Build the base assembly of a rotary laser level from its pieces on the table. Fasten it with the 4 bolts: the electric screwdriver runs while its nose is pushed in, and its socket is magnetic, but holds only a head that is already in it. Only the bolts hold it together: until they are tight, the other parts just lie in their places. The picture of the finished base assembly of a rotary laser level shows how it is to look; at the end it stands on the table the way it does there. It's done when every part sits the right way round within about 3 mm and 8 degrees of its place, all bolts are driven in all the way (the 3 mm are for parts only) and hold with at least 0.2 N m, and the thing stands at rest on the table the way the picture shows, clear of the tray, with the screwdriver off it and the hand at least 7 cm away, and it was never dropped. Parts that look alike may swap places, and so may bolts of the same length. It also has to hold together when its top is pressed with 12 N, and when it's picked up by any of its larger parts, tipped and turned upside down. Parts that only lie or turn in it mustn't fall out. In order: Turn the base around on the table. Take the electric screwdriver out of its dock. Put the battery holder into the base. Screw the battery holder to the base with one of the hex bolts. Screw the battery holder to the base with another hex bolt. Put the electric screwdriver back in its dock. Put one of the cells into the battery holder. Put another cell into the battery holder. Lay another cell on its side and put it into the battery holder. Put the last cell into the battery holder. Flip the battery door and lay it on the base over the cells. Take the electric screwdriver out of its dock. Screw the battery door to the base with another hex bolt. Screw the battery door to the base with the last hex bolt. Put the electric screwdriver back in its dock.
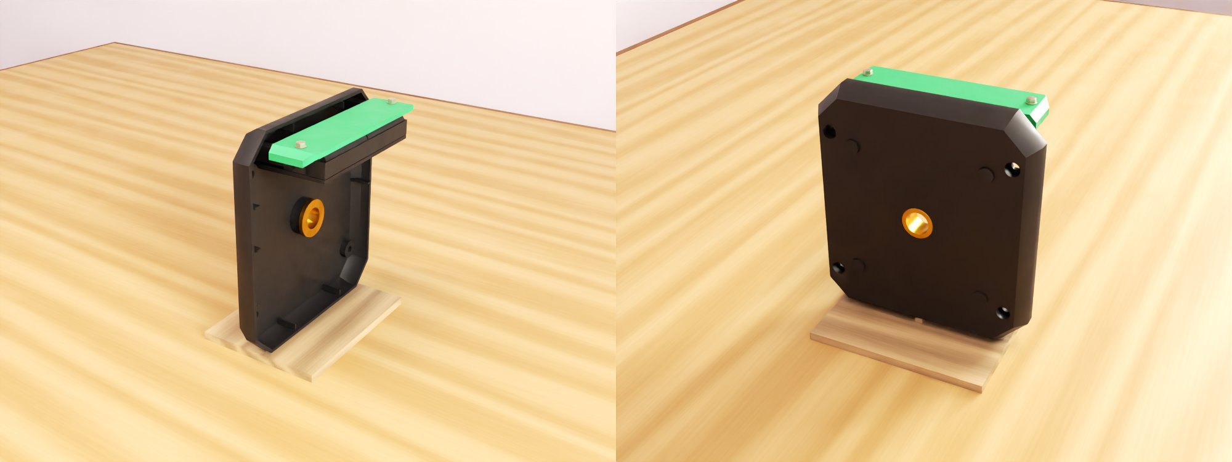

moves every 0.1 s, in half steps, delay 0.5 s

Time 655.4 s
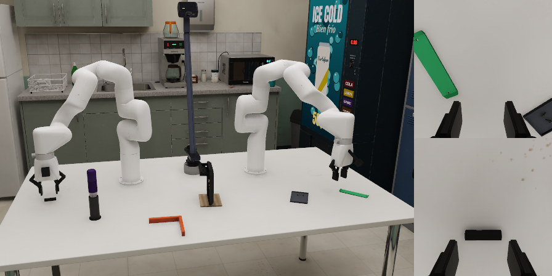C516 R327681666500600501595499530056e392553711 L659668684500600500421500438048e582558735

L520540502
L504532499
L500516500
hold
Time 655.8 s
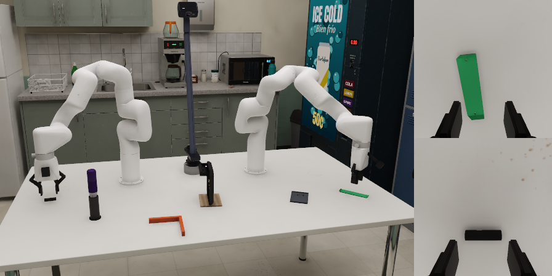C516 R327681666500600501595499530056e392553711 L676672687500600500438500421048e589565727

hold
hold
hold
hold
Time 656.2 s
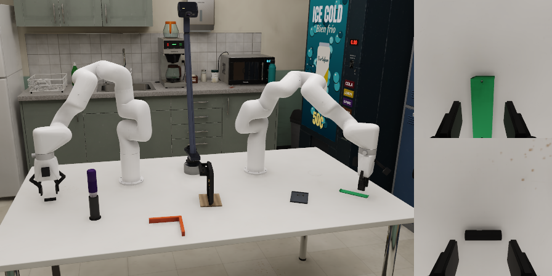C516 R327681666501600501595499530056e392553711 L682680687499600500445500417048e595571722

hold
hold
hold
hold
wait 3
